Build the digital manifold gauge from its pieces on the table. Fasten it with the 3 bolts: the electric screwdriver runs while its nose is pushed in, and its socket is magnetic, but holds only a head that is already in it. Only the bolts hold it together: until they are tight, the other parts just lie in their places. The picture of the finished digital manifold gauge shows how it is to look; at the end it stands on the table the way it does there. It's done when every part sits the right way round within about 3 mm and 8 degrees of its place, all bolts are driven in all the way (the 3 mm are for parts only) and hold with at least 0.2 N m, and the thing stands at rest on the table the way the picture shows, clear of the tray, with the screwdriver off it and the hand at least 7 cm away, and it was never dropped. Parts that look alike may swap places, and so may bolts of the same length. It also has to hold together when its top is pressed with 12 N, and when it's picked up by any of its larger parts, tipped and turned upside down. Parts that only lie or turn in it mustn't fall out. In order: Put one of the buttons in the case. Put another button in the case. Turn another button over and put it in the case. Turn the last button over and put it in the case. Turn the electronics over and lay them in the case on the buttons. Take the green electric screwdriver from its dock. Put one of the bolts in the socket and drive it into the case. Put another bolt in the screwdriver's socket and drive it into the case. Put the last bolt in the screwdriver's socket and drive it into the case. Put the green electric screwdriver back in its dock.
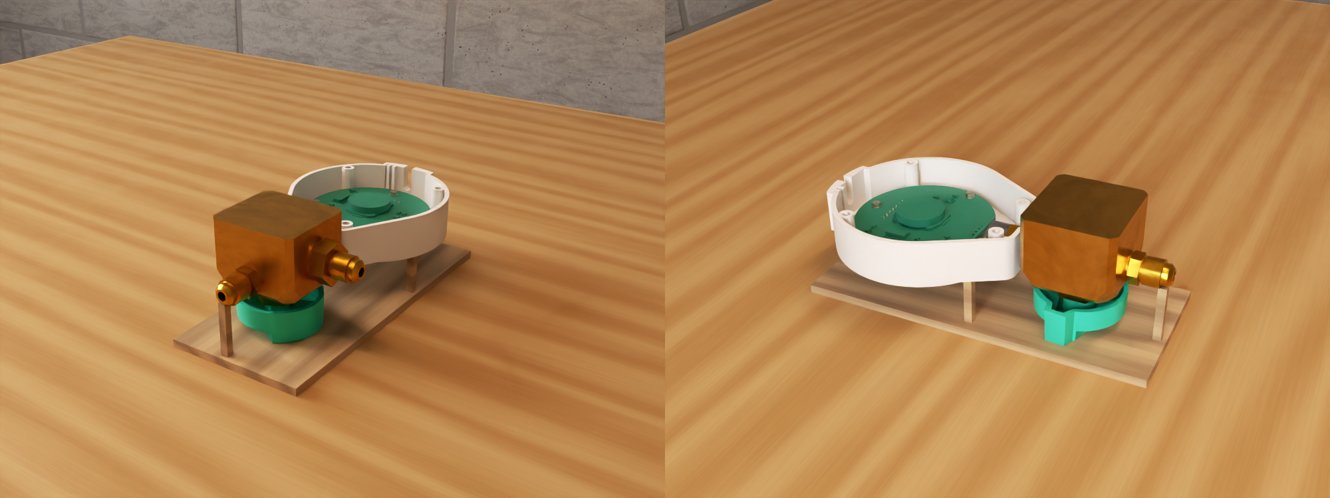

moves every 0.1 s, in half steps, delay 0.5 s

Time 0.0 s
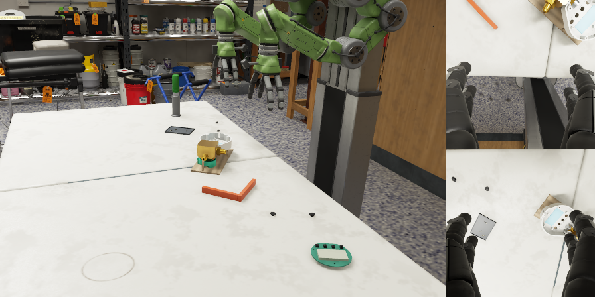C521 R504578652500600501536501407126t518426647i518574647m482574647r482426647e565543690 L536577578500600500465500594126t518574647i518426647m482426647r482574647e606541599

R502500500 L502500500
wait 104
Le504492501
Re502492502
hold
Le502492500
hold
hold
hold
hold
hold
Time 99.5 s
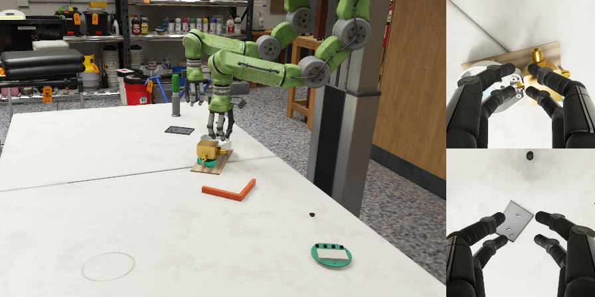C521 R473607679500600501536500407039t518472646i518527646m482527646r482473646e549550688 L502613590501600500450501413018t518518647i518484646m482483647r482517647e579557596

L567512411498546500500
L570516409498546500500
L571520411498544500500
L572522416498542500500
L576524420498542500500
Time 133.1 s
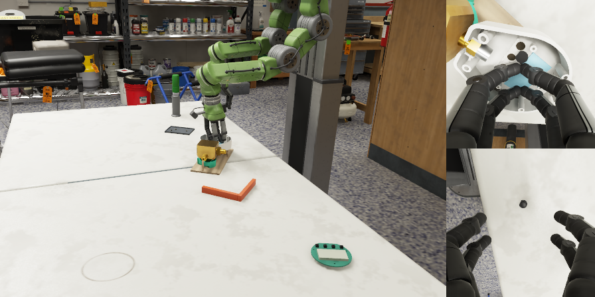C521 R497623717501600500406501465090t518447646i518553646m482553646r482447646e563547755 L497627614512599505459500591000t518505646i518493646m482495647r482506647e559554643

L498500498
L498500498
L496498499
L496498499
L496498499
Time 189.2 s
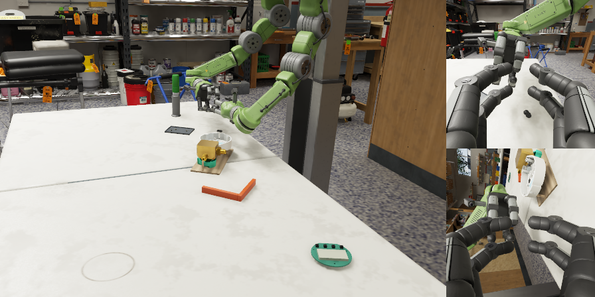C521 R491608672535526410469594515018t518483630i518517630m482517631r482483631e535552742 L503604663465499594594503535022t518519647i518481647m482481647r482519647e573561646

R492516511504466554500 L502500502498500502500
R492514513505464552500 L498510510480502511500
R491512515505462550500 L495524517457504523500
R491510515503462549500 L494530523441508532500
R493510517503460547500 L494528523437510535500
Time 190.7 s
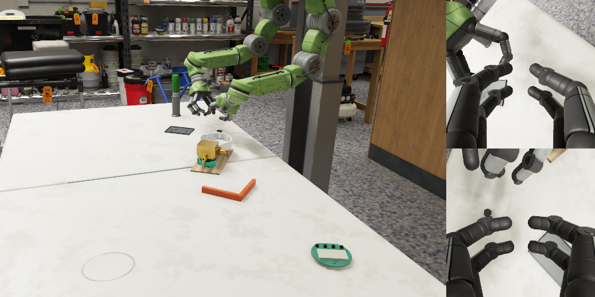C521 R483623682521583448422482441018t518483630i518517630m482517631r482483631e541555743 L500616671473560575580557483022t518519647i518481647m482481647r482519647e586561655

R471482549528452525500 L494528523447554500500
R469478555533458522500 L493528525450554497500
R474474554531470518500 L493530525454554494500
R479474547528484513500 L494530523461548491500
R489482528517494507500 L497520516475530491500
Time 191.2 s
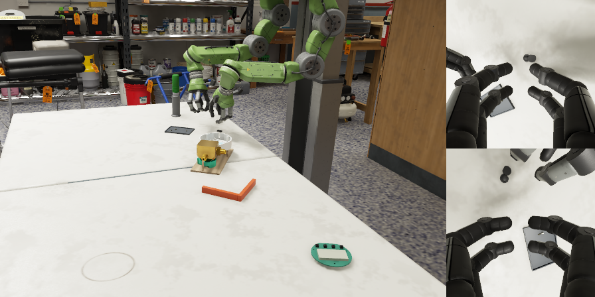C521 R478623691513594469465475410018t518483630i518517630m482517631r482483631e540556742 L499623675485589543550544426022t518519647i518481647m482481647r482519647e585561652

hold
R502498500502500500500
hold
L502498500500500502500
R502500500
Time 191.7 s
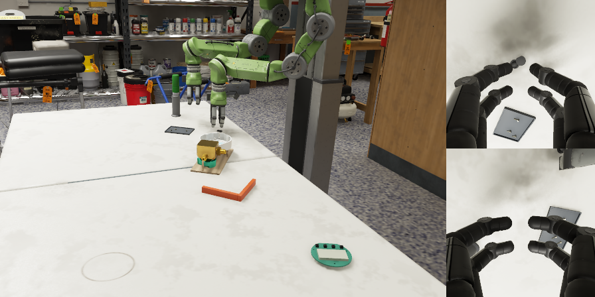C521 R471618706502600498499498400018t518483630i518517630m482517631r482483631e539555742 L498631681499600505506505400022t518519647i518481647m482481647r482519647e571562654

L502500500500500500500
hold
hold
hold
hold
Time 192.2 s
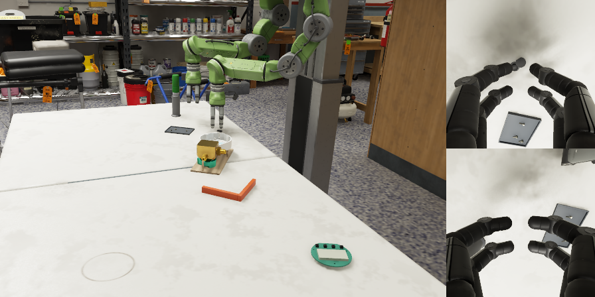C521 R470617707501600501500501400018t518483630i518517630m482517631r482483631e539555742 L498632681500600500501500400022t518519647i518481647m482481647r482519647e569562655

hold
hold
hold
hold
hold
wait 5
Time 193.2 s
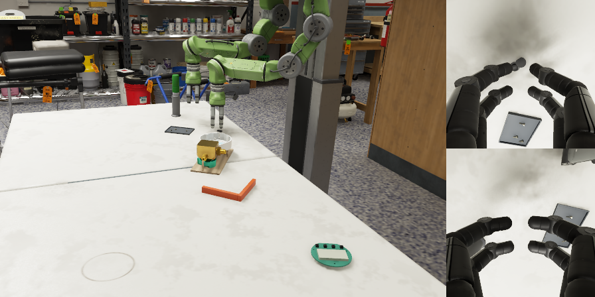C521 R470617707501600501500501400018t518483630i518517630m482517631r482483631e539555742 L498632681501600500501500400022t518519647i518481647m482481647r482519647e569562655

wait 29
L504504501
L510516500
L514526501
L512528500
L506522501
hold
hold
L502502498
Lm500499500
hold
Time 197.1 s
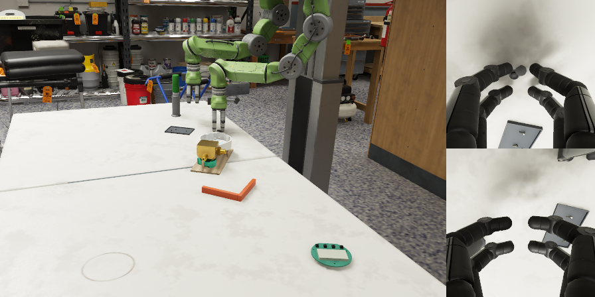C521 R470617707501600501500501400018t518483630i518517630m482517631r482483631e539555742 L500637681501600500501500400022t518519647i518481647m482481647r482519647e570562655

L500500500r500501500
L498496500
L496494499
L494496501
L494498501
L496500499
hold
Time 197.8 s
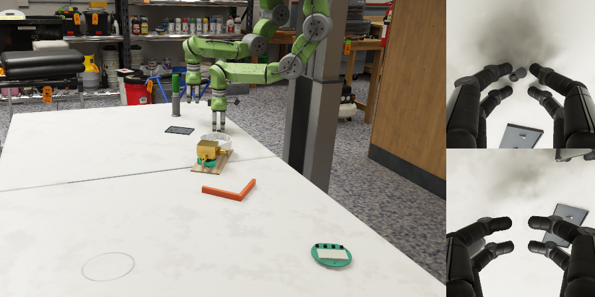C521 R470617707501600501500501400018t518483630i518517630m482517631r482483631e539555742 L499638681500600500501500400022t518519647i518481647m482481646r482519647e570563655

hold
Lt500499500i500501500m500501500r500499500
Lt500495500i500505500m500505500r500495500
hold
Lt500495500i500505500m500505500r500495500
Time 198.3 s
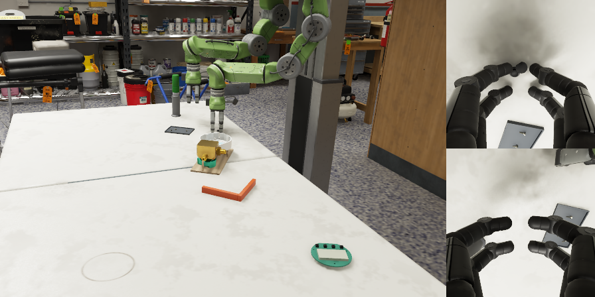C521 R470617707501600501500501400018t518483630i518517630m482517631r482483631e539555742 L498638681501600500501500400022t518519647i518481647m482481647r482519647e569562655

Lt500495500i500505500m500505500r500495500
Lt500499500i500505500m500505500r500495500
Li500502500m500505500r500495500
Li500500499m500505500r500495500
Lm500505500r500495500
Lm500505500r500495500
Lt500495498i500507498m500504498r500496498
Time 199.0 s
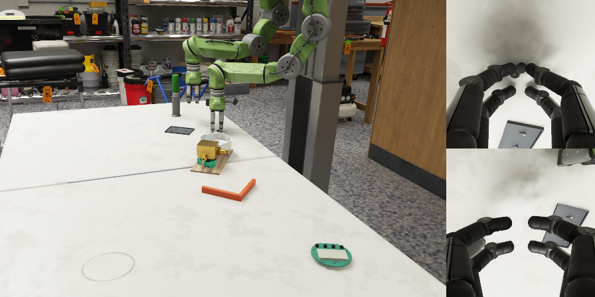C521 R470617707501600501500501400018t518483630i518517630m482517631r482483631e539555742 L498638681501600500501500400011t518513647i518486647m482487647r482514647e569562655

Lt500493497i500511497m500507496r500493496
Li500510497
Lt500495498i500508497m500507496r500492496
Lt500496499i500508497m500508496r500491496
Lt500495498i500509496m500510495r500490495
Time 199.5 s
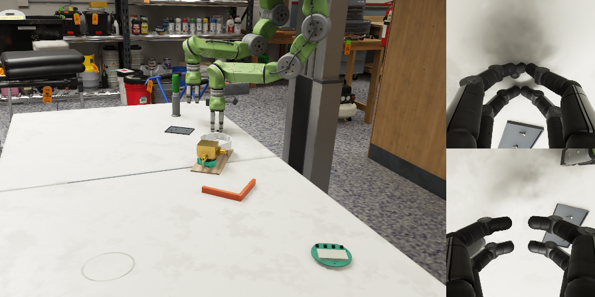C521 R470617707501600501500501400018t518483630i518517630m482517631r482483631e539555742 L498638681501600500501500400011t518513647i518487646m482493647r482507647e569562655

Lt500494498i500510496m500511495r500489495
Lt500493497i500512495m500512494r500488494
Lm500513494r500487494
Li500513494
hold
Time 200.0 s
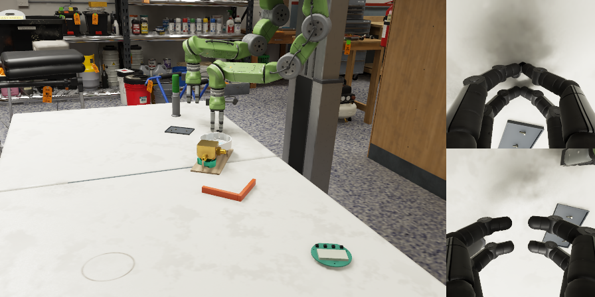C521 R470617707501600501500501400018t518483630i518517630m482517631r482483631e539555742 L498637681501600500501500400001t518509645i518492645m482494646r482506646e568562655

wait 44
L502496498500498500500
L503478494500492500500
L500462490500478500500t500492497
L500460478500458500500
L502468468500440500500
L503474462500432500500
L502478458498430500500
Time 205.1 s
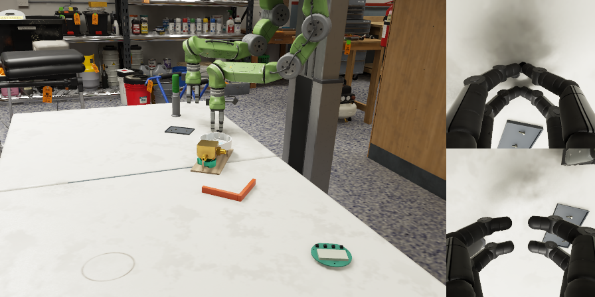C521 R470617707501600501500501400018t518483630i518517630m482517631r482483631e539555742 L498637681501600500503500400001t518509645i518492645m482495645r482506646e569562655

L502480456498430500500
L502480456500430500500
L502482456500430500500
L502484456498430500500
L500484455498430500500e503500496
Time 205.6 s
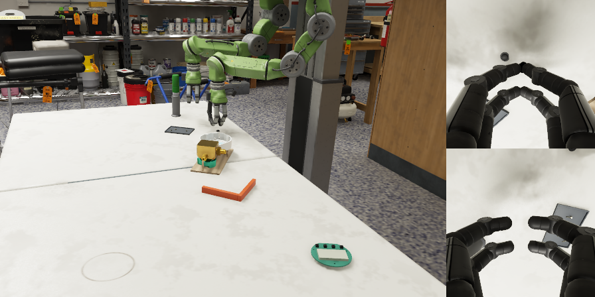C521 R470617707501600501500501400018t518483630i518517630m482517631r482483631e539555742 L498628674500600501548500412001t518509646i518493645m482495645r482506646e571560654

L500484453500430500500
L500486453500430500500
L502486454498430500500
L504488456498430500500
L502488456500432500500
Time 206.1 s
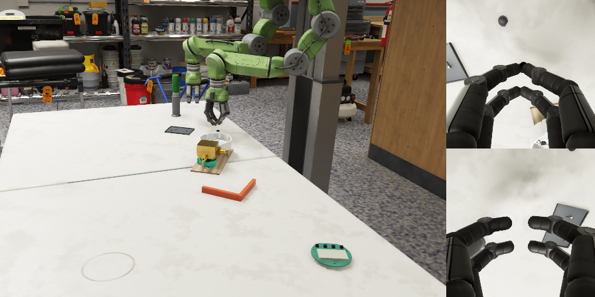C521 R470617707501600501500501400018t518483630i518517630m482517631r482483631e539555742 L497624663500600501588500453001t518509646i518493645m482495645r482506646e573558652

L502488456500432500500
L502488456498430500500
L502490454498430500500
L500490453498430500500
L502492456498430500500
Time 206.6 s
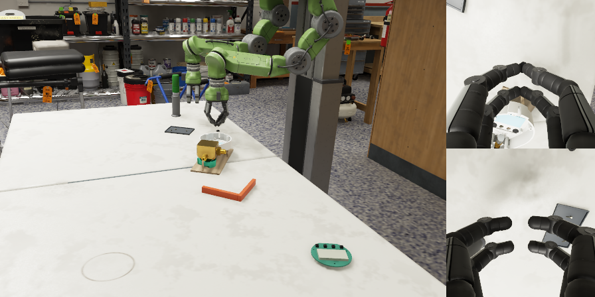C521 R470617707501600501500501400018t518483630i518517630m482517631r482483631e539555742 L496620650500600501597500523001t518509646i518493645m482495645r482506646e574557652

L502492456498430502500
L502494456500432502500e493500495
L502494456500430500500
L500496455500430500500
L500496453498430500500
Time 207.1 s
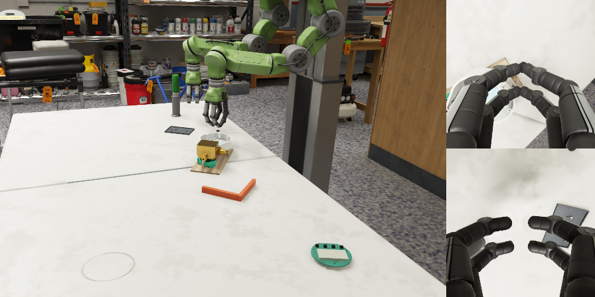C521 R470617707501600501500501400018t518483630i518517630m482517631r482483631e539555742 L496617637500600501564499577001t518509646i518493645m482495645r482506646e572554651

L500498455498432500500
L500498457498432500500
L501502460500430500500
L503508464500434500500
L503516470498444500500
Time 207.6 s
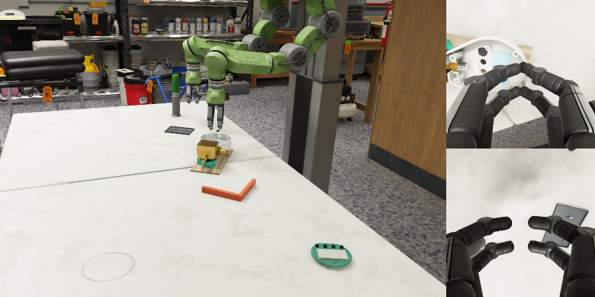C521 R470617707501600501500501400018t518483630i518517630m482517631r482483631e539555742 L495616625500600501505499600001t518509646i518493645m482495645r482506646e570553649

L502520478498458500500
L500512490498476502500
L502504498
hold
L502498502500502500500
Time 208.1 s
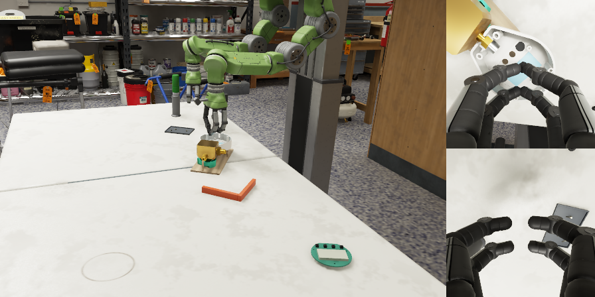C521 R470617707501600501500501400018t518483630i518517630m482517631r482483631e539555742 L495617615500600501450499587001t518509646i518493645m482495645r482506646e566551646

hold
hold
L502500500
hold
hold
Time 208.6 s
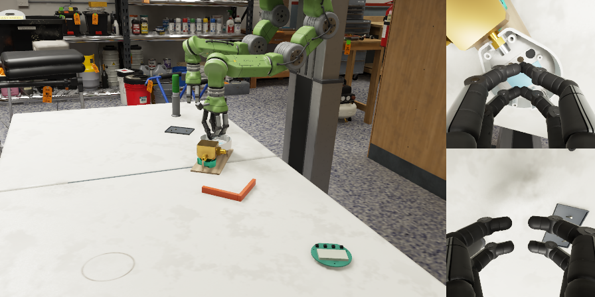C521 R470617707501600501500501400018t518483630i518517630m482517631r482483631e539555742 L495620611500600500434500575001t518509646i518493645m482495645r482506646e565551645

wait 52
L502500500
L504508499
L505518495
L505524497
L502526500
L502524502
L502518500t500492496
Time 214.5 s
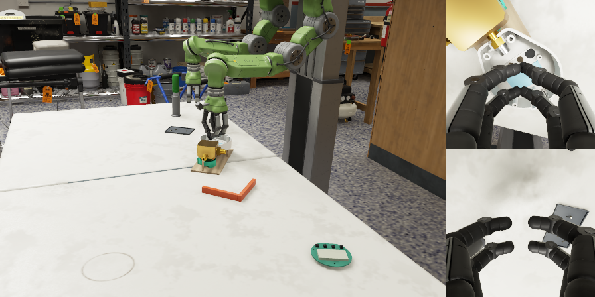C521 R470617707501600501500501400018t518483630i518517630m482517631r482483631e539555742 L495620611500600500434500575001t518509646i518493645m482495645r482506646e565551645

L502510500t500494497i500509496m500509496r500491496
Lt500498499i500502499m500501499r500499499
Lt500501501i500497501m500496501r500504501
Lt500503501i500495501m500494501r500506501
Lt500504501i500494502
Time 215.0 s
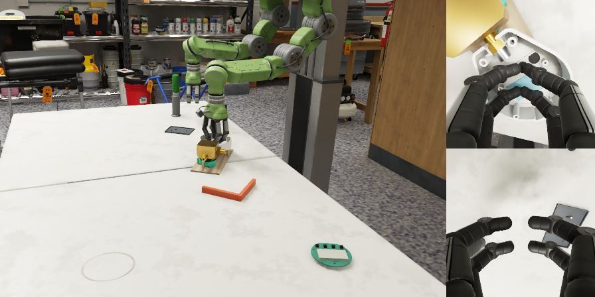C521 R470617707501600501500501400018t518483630i518517630m482517631r482483631e539555742 L496626611500600500434500575001t518509646i518493645m482495645r482506646e565553645

Lt500502500i500494501
Lt500501500i500495501m500498500
Li500495501r500501500
L502496500
L504490503t500497500i500499501m500502500r500497500
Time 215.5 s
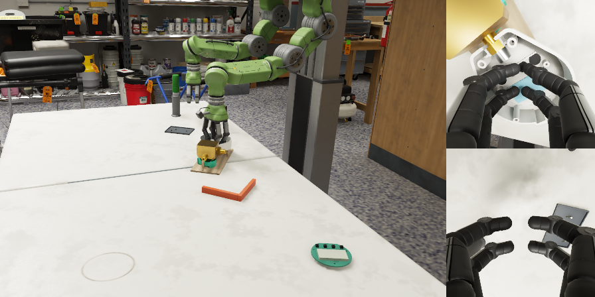C521 R470617707501600501500501400018t518483630i518517630m482517631r482483631e539555742 L496627611500600500434500575005t518511647i518491646m482490646r482510646e565553645

L505488507t500495500i500504500m500505500r500495500
L508490510t500495500i500506500r500495500
L505496507t500495500i500506500m500505500r500495500
L498500502t500496500i500506500m500505500r500496500
L498504500i500506500
L500506500t500496498i500506497m500506497r500493497
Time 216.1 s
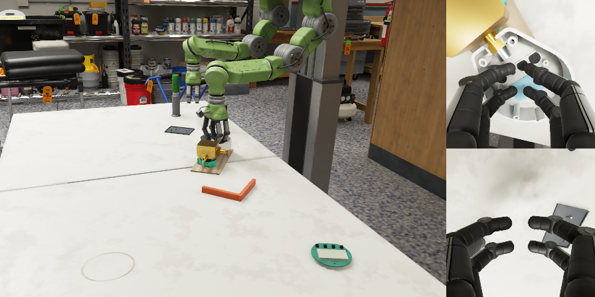C521 R470617707501600501500501400018t518483630i518517630m482517631r482483631e539555742 L496626611500600500434500575010t518511647i518486647m482488647r482511647e565553645

L502504500t500492497i500511495m500511495r500488495
L502502500t500489495i500514493m500515493r500484493
L502502500t500488494i500516492m500516492r500483491
L502502500t500490495i500515493m500515493r500485493
L500502500
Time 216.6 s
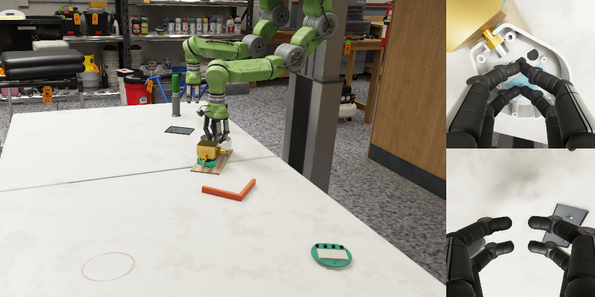C521 R470617707501600501500501400018t518483630i518517630m482517631r482483631e539555742 L496626612500600500434500575000t518506647i518492648m482493647r482507648e566553645

L500502502t500490495r500485492
L500502502
hold
Lr500484492
Lm500516492
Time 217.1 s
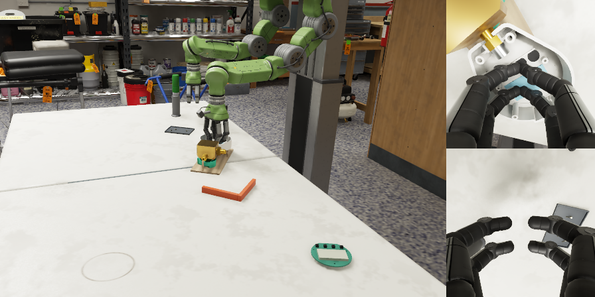C521 R470617707501600501500501400018t518483630i518517630m482517631r482483631e539555742 L496627612500600500434500575000t518504646i518493647m482494647r482505647e565553645

hold
L504500501
L504494501
L504488503
L506478503
L508474503
L508470503
L506472503
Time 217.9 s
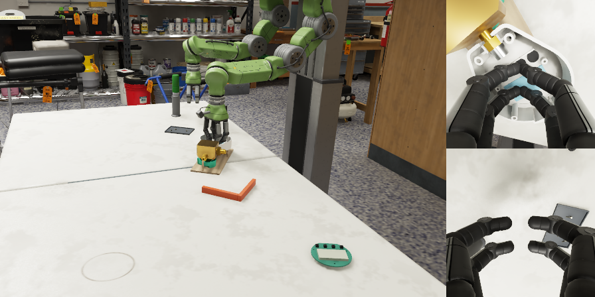C521 R470617707501600501500501400018t518483630i518517630m482517631r482483631e539555742 L496627612500600500434500575000t518504646i518493647m482494647r482505647e565553645

hold
L502496502
hold
hold
hold
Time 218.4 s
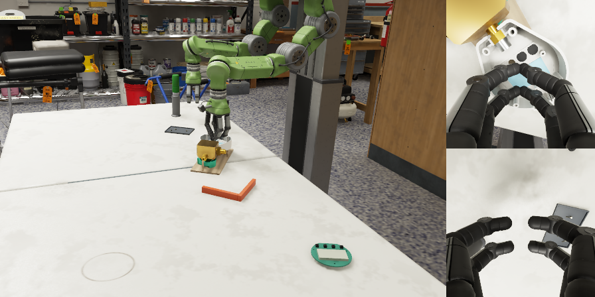C521 R470617707501600501500501400018t518483630i518517630m482517631r482483631e539555742 L497621612500600499434500575000t518504646i518493647m482494647r482505647e567552646

L502498500
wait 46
R509504496 L500488498
R519514483 L497470493500504500500
R536528470 L493450480500508500500
R551542456 L490434468500514500500
R562550448 L486426455500520500500
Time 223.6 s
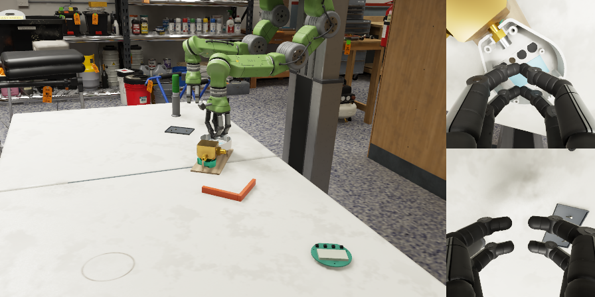C521 R470617707501600501500501400018t518483630i518517630m482517631r482483631e539555742 L498620613500600500434500575000t518504646i518493647m482494647r482505647e567551646

R565550445 L481426448500524500500
R563548445 L480426443500526500500
R556544447 L481426439498524498500
R549536456 L482430442498522498500
R539528465498502500500 L482434446500520500500e461474460
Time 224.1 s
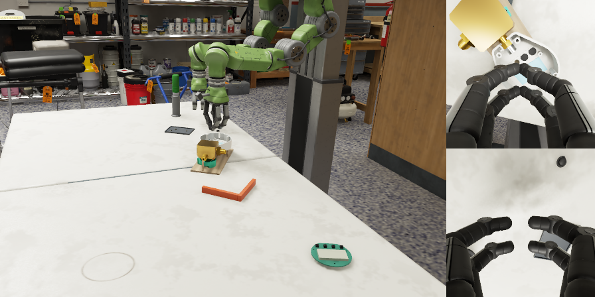C521 R478624699501600501500501400018t518483630i518517630m482517631r482483631e541557742 L495609608500600500440500580000t518504646i518493647m482494647r482505647e565548644

R525518476 L484442452500514500500
R512508490498500500500 L488454465500510500500
L493468480
L499486494
hold
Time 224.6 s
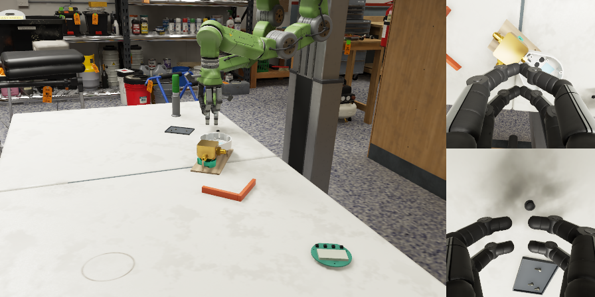C521 R492635687501600502500502400018t518483630i518517630m482517631r482483631e543559743 L490592594500600499457501590000t518504646i518493647m482494647r482505647e555540636

hold
hold
hold
hold
hold
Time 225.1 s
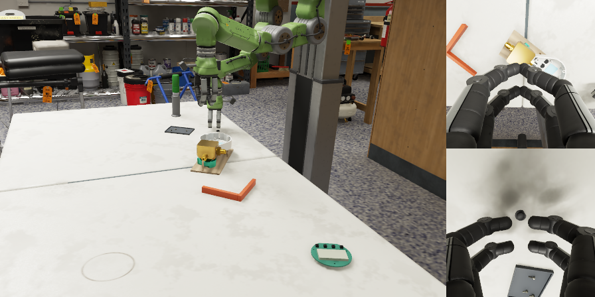C521 R495638683500600501499501400018t518483630i518517630m482517631r482483631e542560742 L487582585500600500465500594000t518504646i518493647m482494647r482505647e549535630

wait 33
R500506502
R498518502
R498524502
R498524500
R500518502
R502508502
hold
R502502502500502500500
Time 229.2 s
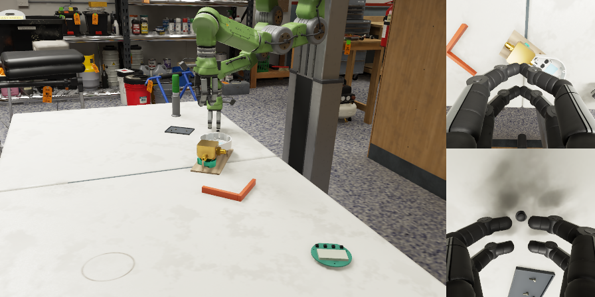C521 R495640683501600501499501400018t518483630i518517630m482517631r482483631e542560742 L487582585500600500465500594000t518504646i518493647m482494647r482505647e549535630

hold
hold
hold
R502498502
R502492502t500503501i500498501m500498501r500502501
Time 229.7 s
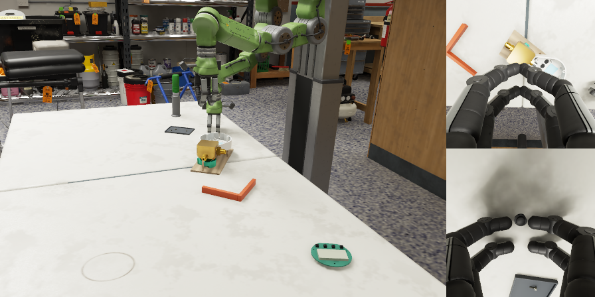C521 R494643683500600501499501400018t518483630i518517630m482517630r482483630e541561741 L487582585500600500465500594000t518504646i518493647m482494647r482505647e549535630

R502492500t500505500i500495500m500495500r500505500
Rt500505500i500495500
Rt500504500i500495500m500495500r500506500
Rt500503500i500495500m500495500r500505500
Rt500503500i500495500m500495500r500505500
Rt500499500i500499500m500495500r500505500
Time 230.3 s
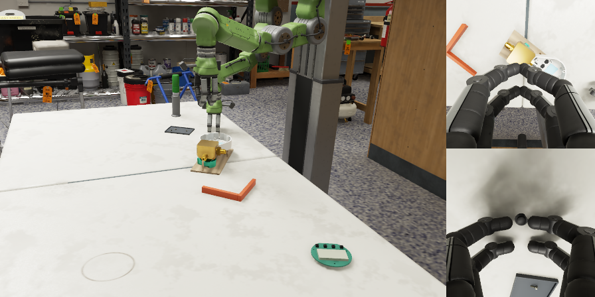C521 R494642683500600501498501400016t518484631i518516631m482516631r482484631e542561741 L487582585500600500465500594000t518504646i518493647m482494647r482505647e549535630

Rm500495500r500505500
Rt500502498i500496497m500498498r500503498
Rt500504497i500494496m500496496r500504496
Rt500504498
Rt500506498i500492496m500494497r500505497
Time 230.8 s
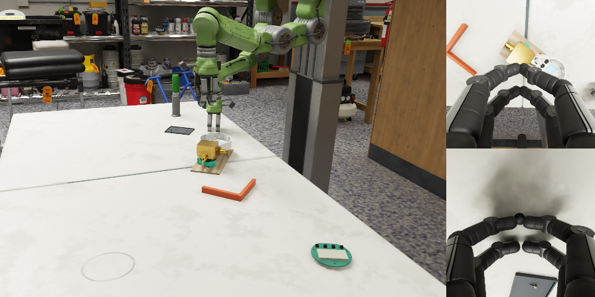C521 R494642683501600501498501400005t518489631i518511631m482509631r482491631e542561741 L487582585500600500465500594000t518504646i518493647m482494647r482505647e549535630

Rt500506497i500491496m500494497r500506497
Ri500490495m500493497
Rt500507496i500489494m500493496r500507496
Rr500508496
hold
hold
hold
Rm500492496
hold
Ri500488493r500508495
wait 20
R500494502498500500500 L503500507502504502500m500515493r500485493
R500478500494498499500 L505508525509512506500t500497497i500508495m500508495r500493495
R500462498491496496500 L512516547521524510500t500508500i500496499m500495499r500505499
R501458496481496492500 L519522562531536518500t500514500i500489500m500487500r500513500
R499458494475494491500 L522526569540546526500t500513501i500488501r500513501
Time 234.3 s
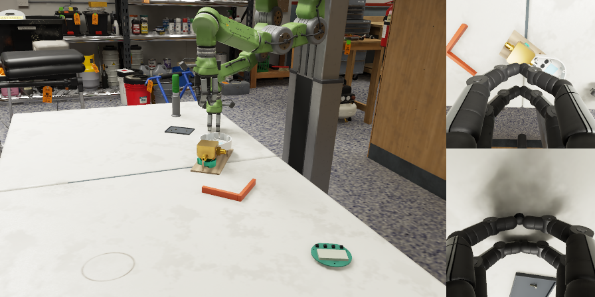C521 R494642683501600501498501400005t518489631i518510631m482506630r482494630e542561741 L487582585500600500465500594000t518504646i518493647m482494647r482505647e549535630

R498462491471492491500 L520528567543548532500
R496464491471492491500 L517530562542548536500t500503500
R496468491472494489500 L516528558539546540500
R494470489469494490500 L516528556539544544500e520528500
R496472489469492490500e504498501 L519526552536540547500
